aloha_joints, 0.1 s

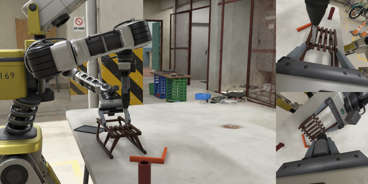R joints 106 1 -96 89 -74 86 -74, 379 73 249, 1 -1 -100, 34 94 -1, 37. L joints 53 66 -84 115 -55 34 -77, 347 104 107, 3 -85 -52, -100 -3 0, 103. Torso joints 403. Base. Camera 22 -1134 447, 32 93 -16, 95 -32 0
[0.931, 1.150, -1.474, 2.010, -0.964, 0.598, -1.335, 0.94, 1.845, 0.025, -1.670, 1.545, -1.299, 1.497, -1.297, 0.34, 0.403, 0.000, 0.000, 0.000]

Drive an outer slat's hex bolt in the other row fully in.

[0.932, 1.147, -1.482, 2.005, -0.978, 0.598, -1.329, 0.94, 1.839, 0.025, -1.674, 1.543, -1.302, 1.493, -1.299, 0.25, 0.403, 0.000, 0.000, 0.000]
